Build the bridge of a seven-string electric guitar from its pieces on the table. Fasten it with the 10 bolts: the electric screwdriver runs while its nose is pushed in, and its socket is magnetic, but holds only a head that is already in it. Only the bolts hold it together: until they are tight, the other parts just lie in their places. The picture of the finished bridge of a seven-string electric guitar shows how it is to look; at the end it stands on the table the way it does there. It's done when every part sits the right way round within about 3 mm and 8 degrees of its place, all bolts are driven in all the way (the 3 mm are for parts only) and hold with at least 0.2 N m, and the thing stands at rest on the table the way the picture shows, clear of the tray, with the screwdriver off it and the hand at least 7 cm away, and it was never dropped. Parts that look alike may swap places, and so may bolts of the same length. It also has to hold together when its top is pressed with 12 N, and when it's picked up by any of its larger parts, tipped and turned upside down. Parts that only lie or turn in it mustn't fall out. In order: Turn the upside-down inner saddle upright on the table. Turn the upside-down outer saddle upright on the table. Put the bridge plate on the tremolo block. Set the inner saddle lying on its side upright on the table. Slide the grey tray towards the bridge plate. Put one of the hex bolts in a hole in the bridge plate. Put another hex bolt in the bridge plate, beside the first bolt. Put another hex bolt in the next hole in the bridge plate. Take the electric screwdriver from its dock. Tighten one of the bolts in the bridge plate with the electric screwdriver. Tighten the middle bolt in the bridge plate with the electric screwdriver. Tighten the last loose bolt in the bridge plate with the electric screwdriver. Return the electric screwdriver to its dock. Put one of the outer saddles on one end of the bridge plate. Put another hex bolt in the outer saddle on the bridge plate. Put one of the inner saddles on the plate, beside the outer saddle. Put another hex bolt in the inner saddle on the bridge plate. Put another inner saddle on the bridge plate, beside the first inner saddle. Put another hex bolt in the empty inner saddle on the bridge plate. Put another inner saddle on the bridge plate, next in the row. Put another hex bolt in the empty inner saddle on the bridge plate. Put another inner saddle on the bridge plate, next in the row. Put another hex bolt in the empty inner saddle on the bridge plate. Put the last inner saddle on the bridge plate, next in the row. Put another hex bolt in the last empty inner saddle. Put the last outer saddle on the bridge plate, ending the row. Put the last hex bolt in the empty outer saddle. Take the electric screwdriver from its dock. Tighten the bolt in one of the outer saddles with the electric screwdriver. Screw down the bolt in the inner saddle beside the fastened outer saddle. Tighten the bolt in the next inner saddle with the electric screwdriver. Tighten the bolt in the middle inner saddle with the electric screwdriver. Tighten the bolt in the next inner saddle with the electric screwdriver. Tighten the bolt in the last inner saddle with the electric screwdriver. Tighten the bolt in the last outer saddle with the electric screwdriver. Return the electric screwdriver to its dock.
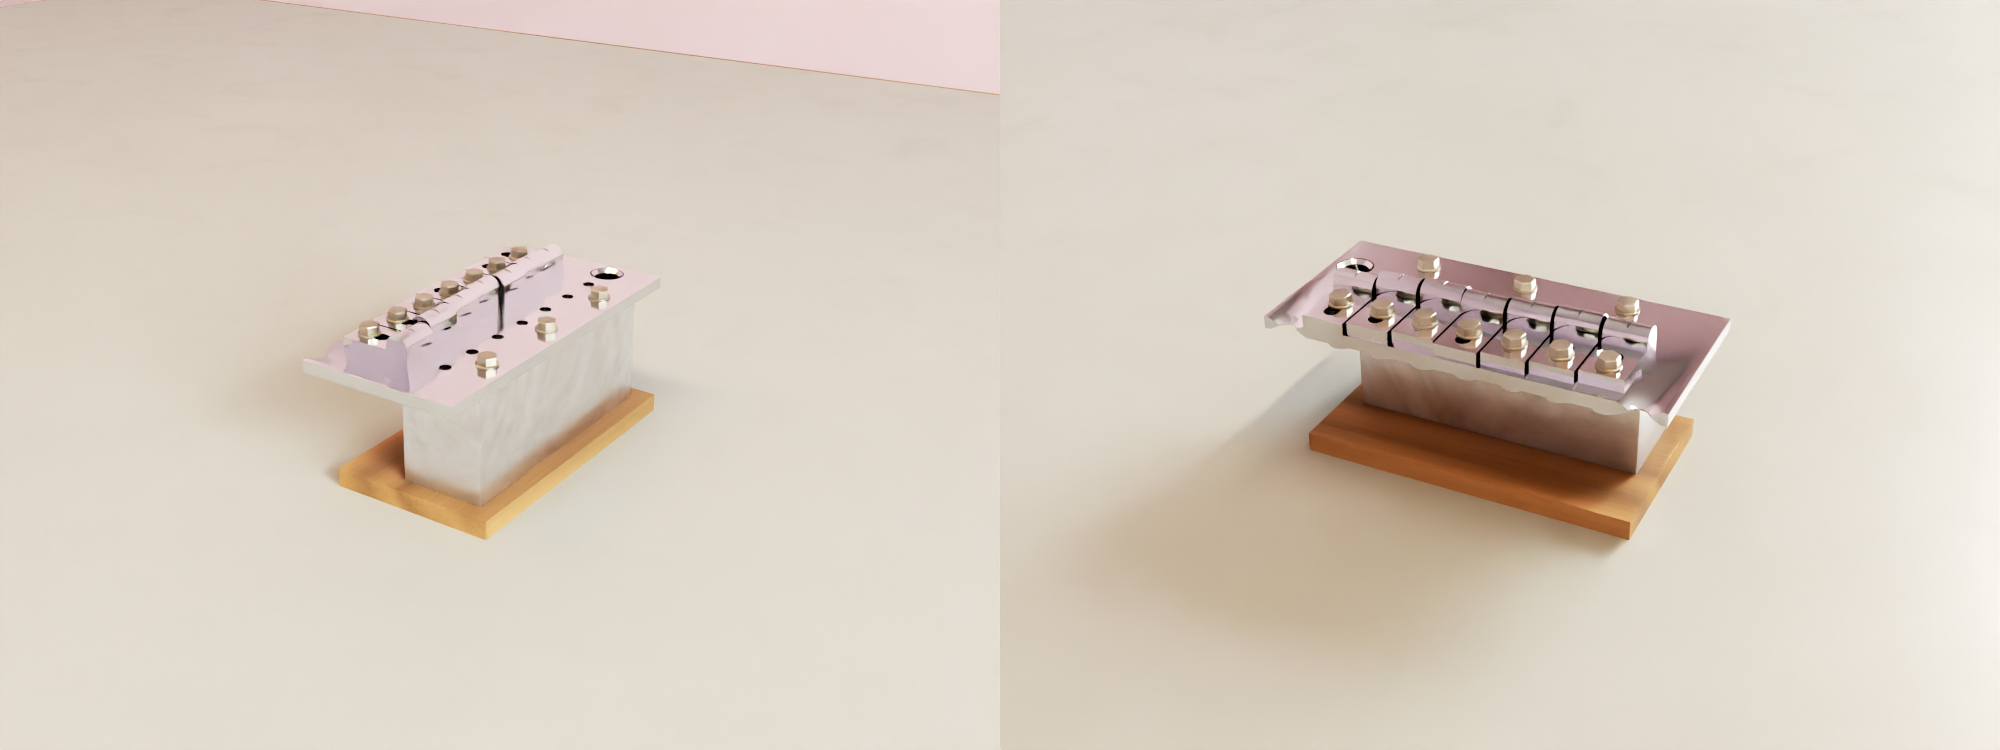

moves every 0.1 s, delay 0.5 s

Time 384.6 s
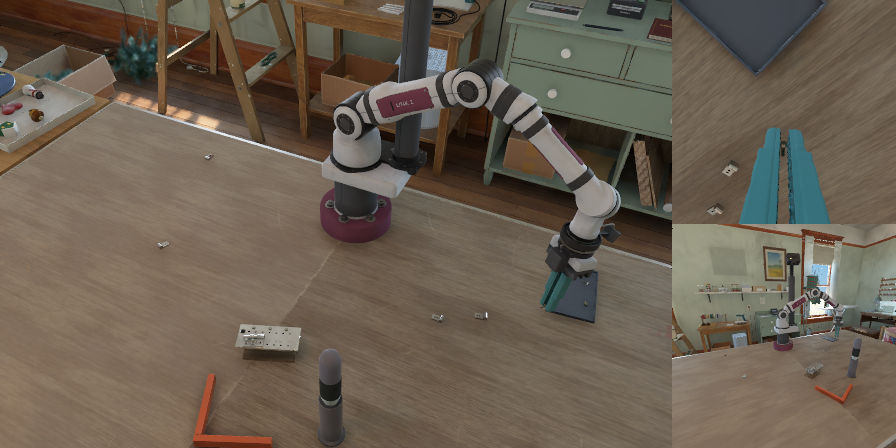C542 R600726436484599494540501408006

R447495484515472521500
R448495485517473521500
R448495486519474521500
R447495487521475521500
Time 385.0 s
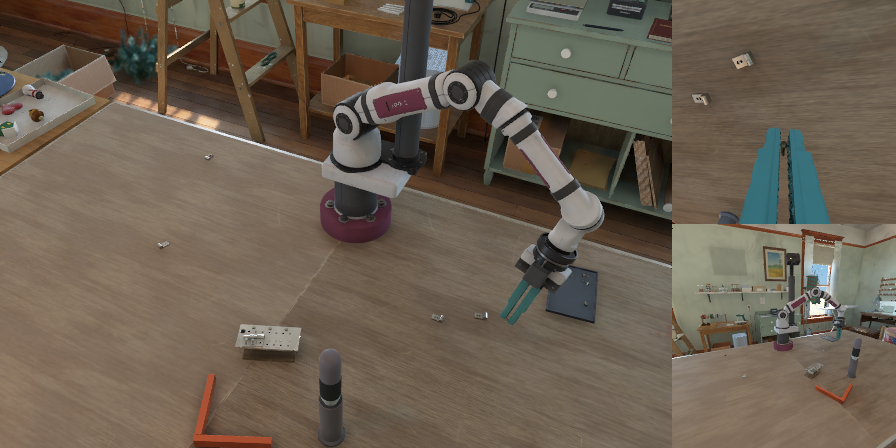C542 R578723428462592489575524438006

R447496489523477521500
R447497491524479521500
R448497493526481520500
R449497494528482519500
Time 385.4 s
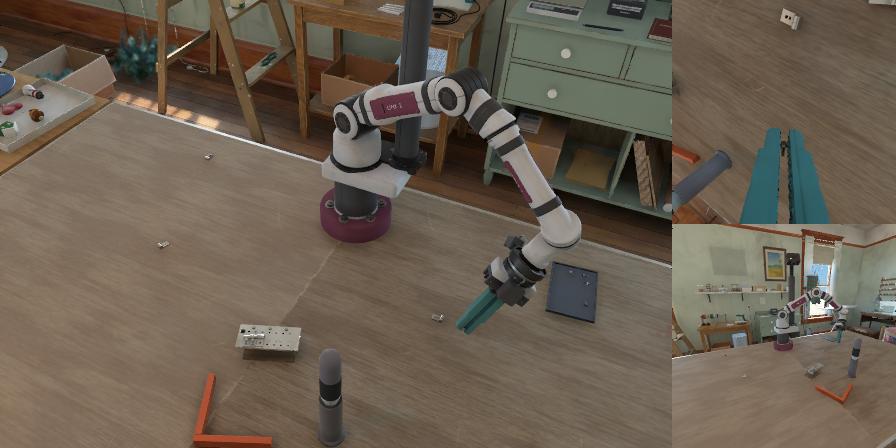C542 R554721422442581488581556481006

R450498495529484519500
R449500497530486518500
R450501499532488517500
R450502501533489516500
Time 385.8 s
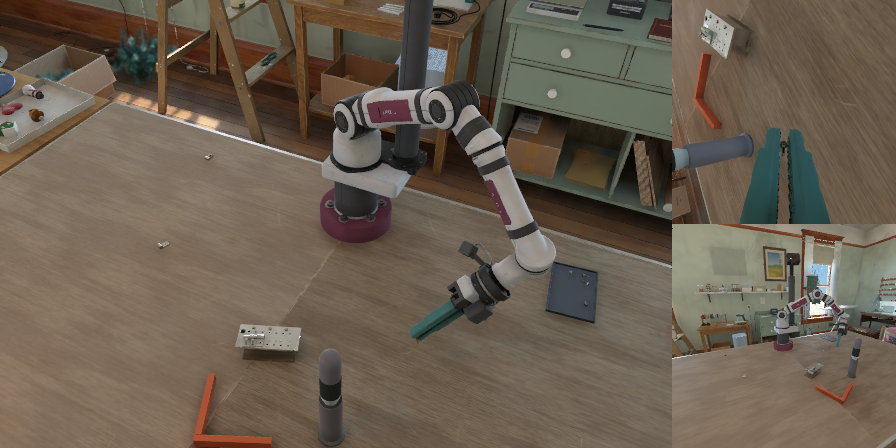C542 R531718417425565490560575529006

R451503502533491515500
R452504503533493513500
R457506503530495511500
R465509503524497508500
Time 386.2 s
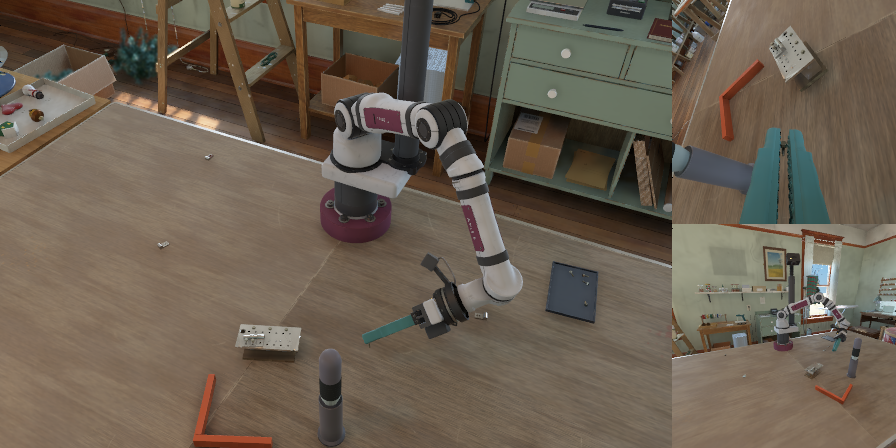C542 R511717415413549494533567566006

R476511503516499505500
R486511502508500503500
R493508501503500501500
R497504501501500500500
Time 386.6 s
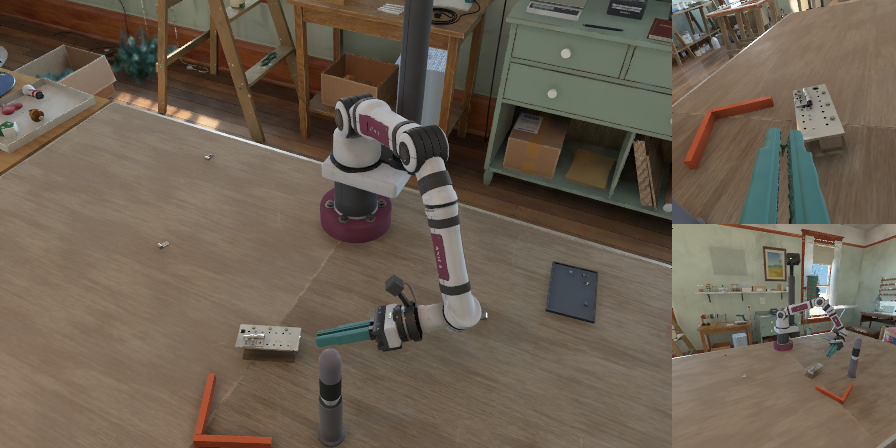C542 R490717414405531500511531594006

hold
R500500500
hold
hold
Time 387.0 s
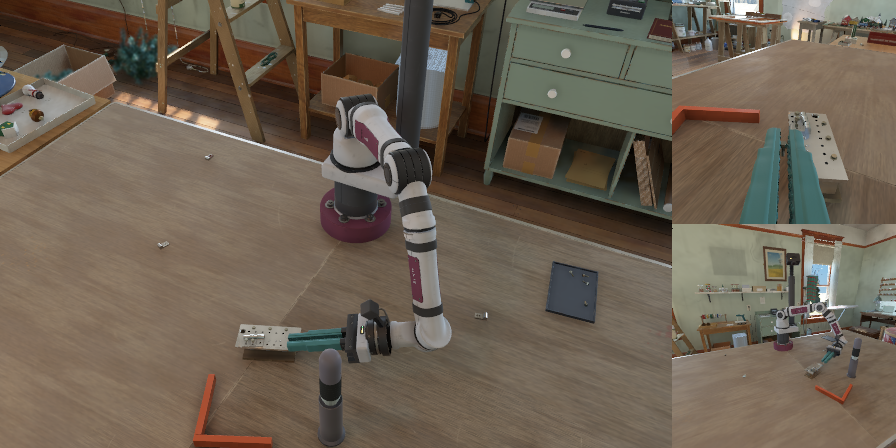C542 R477721415402520506506501600006

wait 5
R499500501
R494499502
R487499504
R480499507
R477500508
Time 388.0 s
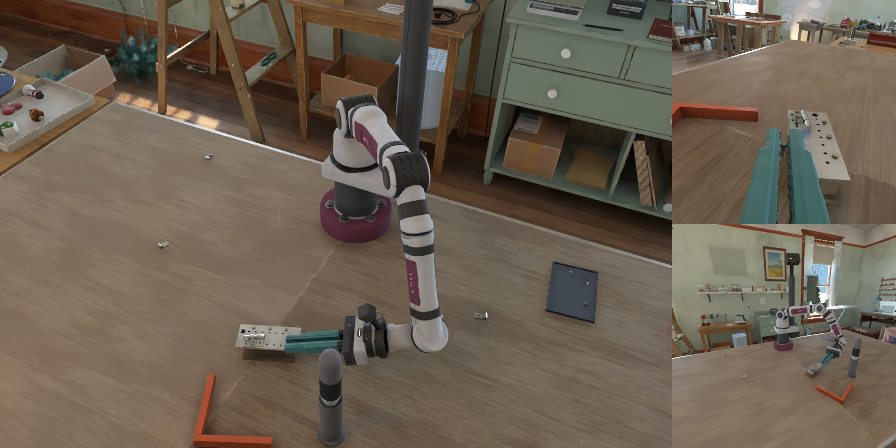C542 R476722415402520506506500600006

R478500508
R482501507
R488501504
R493501502
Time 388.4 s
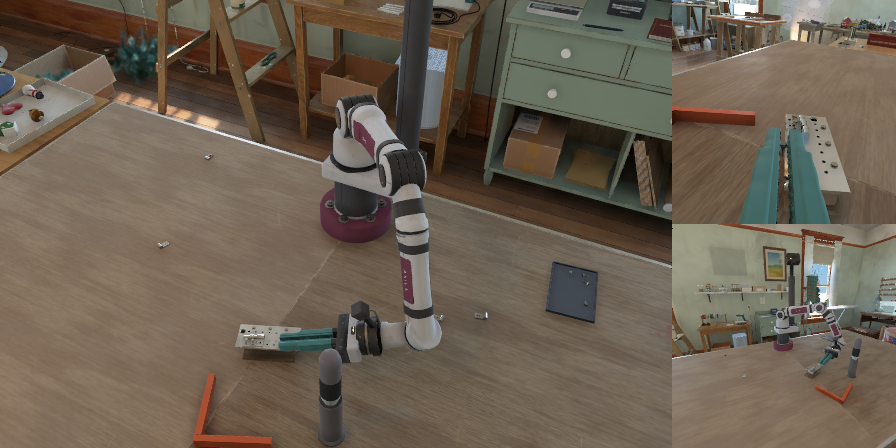C542 R472722416402520506506501600006

R497501501
hold
hold
hold
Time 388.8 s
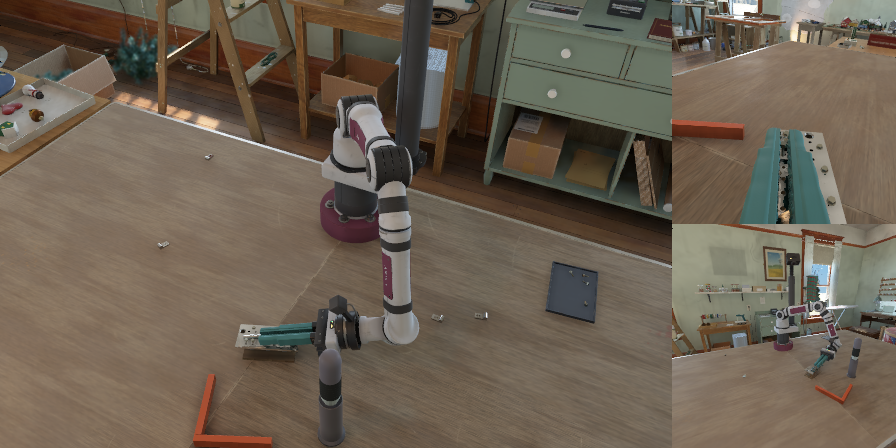C542 R463722419402519506506501600006

hold
R500503500
R500505500
R500504500
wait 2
